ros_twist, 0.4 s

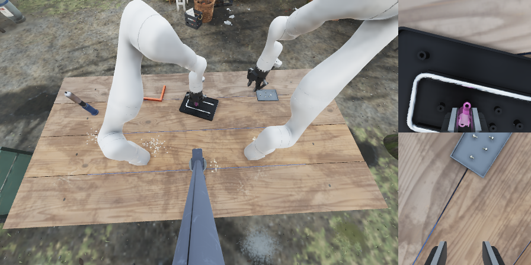R 420 -344 171, 0 0 -100, -86 -50 0, 42. L 410 -8 43, 1 0 -100, -13 -99 0, 15. Camera -104 -3 800, 36 -2 -93, -5 -100 0

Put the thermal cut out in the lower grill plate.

right_twist: {linear: {x: 0.000, y: 0.000, z: 0.000}, angular: {x: 0.00, y: 0.00, z: 0.00}}
right_gripper: {position: 0.042}
left_twist: {linear: {x: 0.003, y: 0.000, z: -0.008}, angular: {x: 0.00, y: 0.00, z: 0.00}}
left_gripper: {position: 0.000}
